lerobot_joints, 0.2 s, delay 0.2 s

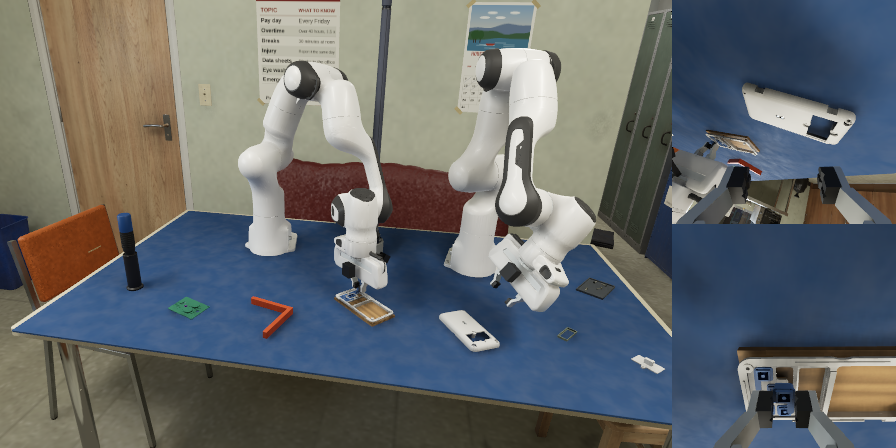R joints 78 24 -22 141 30 18 -106, 348 6 45, 0 1 -100, 69 73 1, 16. L joints -33 3 21 152 42 44 -104, 435 384 119, -5 -50 -87, 82 47 -32, 50. Camera 1489 128 681, -92 -16 -36, -18 98 2
{"right_j1.pos": 78.4, "right_j2.pos": 23.7, "right_j3.pos": -21.7, "right_j4.pos": 141.4, "right_j5.pos": 29.7, "right_j6.pos": 18.0, "right_j7.pos": -106.3, "right_grip.pos": 19, "left_j1.pos": -33.4, "left_j2.pos": 2.7, "left_j3.pos": 21.2, "left_j4.pos": 152.1, "left_j5.pos": 41.6, "left_j6.pos": 43.8, "left_j7.pos": -103.9, "left_grip.pos": 63}

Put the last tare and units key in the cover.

{"right_j1.pos": 79.5, "right_j2.pos": 25.7, "right_j3.pos": -22.0, "right_j4.pos": 140.5, "right_j5.pos": 31.8, "right_j6.pos": 17.7, "right_j7.pos": -107.7, "right_grip.pos": 12, "left_j1.pos": -35.4, "left_j2.pos": 5.0, "left_j3.pos": 16.1, "left_j4.pos": 154.7, "left_j5.pos": 21.2, "left_j6.pos": 27.9, "left_j7.pos": -109.8, "left_grip.pos": 63}
